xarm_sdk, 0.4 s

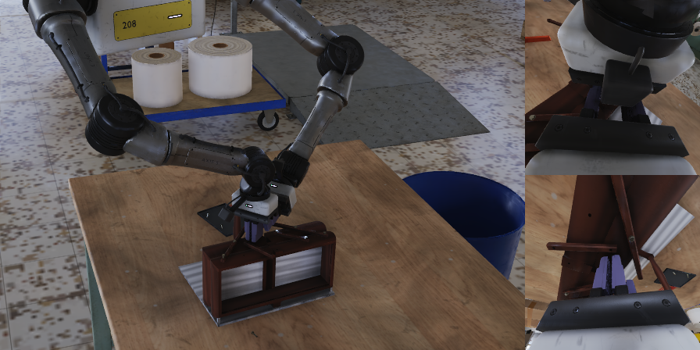R 468 36 177, 0 0 -100, -89 -45 -1, 4. L 457 58 201, 42 -84 -35, -89 -45 0, 32. Base. Camera 1778 -905 1174, -71 52 -46, 58 81 2
right.set_servo_cartesian([468.0, 36.3, 177.2, -179.7, 0.1, -63.4])
right.set_gripper_position(39)
left.set_servo_cartesian([457.2, 57.5, 200.8, -179.3, -69.2, -64.1])
left.set_gripper_position(290)
base.move(0.0, 0.0, 0.0)

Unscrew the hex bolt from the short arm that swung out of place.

right.set_servo_cartesian([461.6, 31.5, 155.2, -179.7, 0.2, -75.6])
right.set_gripper_position(0)
left.set_servo_cartesian([461.9, 61.8, 201.9, -180.6, -69.1, -75.4])
left.set_gripper_position(4)
